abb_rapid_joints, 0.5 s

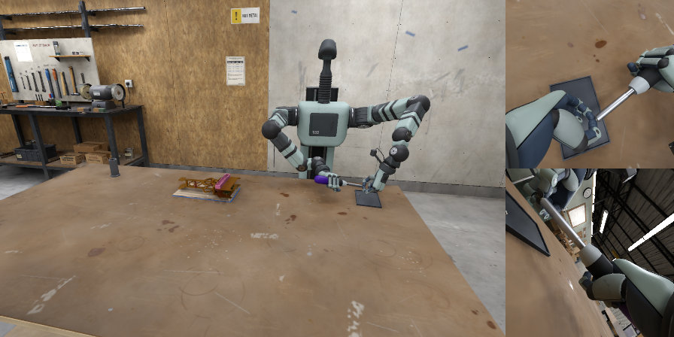R joints 91 13 41 108 -54 74 -111, 542 24 37, 68 8 -73, 67 35 66, 0, tips 29 53 87, 17 30 59, 4 30 58, -8 27 53. L joints 118 38 41 95 33 -35 -2, 474 153 44, -57 -57 -59, -71 0 70, 0, tips 14 -33 91, 16 -43 92, 6 -37 53, -8 -37 47. Torso joints 608. Base. Camera 1618 -159 526, -93 -14 -34, -14 99 0
T_ROB_R: MoveAbsJ [91.0,12.5,40.9,108.4,-54.1,74.2,-110.7], vmax, fine, tool0;
T_ROB_R: g_MoveTo 0.0;
T_ROB_R: Set_thumb [29.4,53.3,86.6];
T_ROB_R: Set_index [16.6,30.4,58.7];
T_ROB_R: Set_middle [4.4,29.7,58.2];
T_ROB_R: Set_ring [-7.6,26.7,53.2];
T_ROB_L: MoveAbsJ [118.5,38.2,40.6,94.8,32.7,-35.4,-2.5], vmax, fine, tool0;
T_ROB_L: g_MoveTo 0.0;
T_ROB_L: Set_thumb [14.3,-32.9,90.6];
T_ROB_L: Set_index [16.0,-43.0,92.2];
T_ROB_L: Set_middle [5.7,-37.5,53.0];
T_ROB_L: Set_ring [-8.2,-36.6,46.8];
Set_torso [608.0];
Set_base [0.0,0.0,0.0];

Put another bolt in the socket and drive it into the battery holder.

T_ROB_R: MoveAbsJ [59.2,25.7,96.5,112.7,-1.9,75.3,-114.5], vmax, fine, tool0;
T_ROB_R: Set_thumb [28.5,55.3,85.6];
T_ROB_R: Set_index [18.4,37.5,46.8];
T_ROB_R: Set_middle [5.4,37.7,48.1];
T_ROB_R: Set_ring [-8.3,36.6,46.2];
T_ROB_L: MoveAbsJ [118.5,38.0,40.7,94.8,32.6,-35.5,-2.4], vmax, fine, tool0;
T_ROB_L: Set_thumb [17.2,-44.9,84.2];
T_ROB_L: Set_index [18.9,-30.2,82.2];
T_ROB_L: Set_middle [5.6,-37.5,53.0];
T_ROB_L: Set_ring [-8.2,-36.6,46.7];
Set_base [0.1,0.2,0.0];
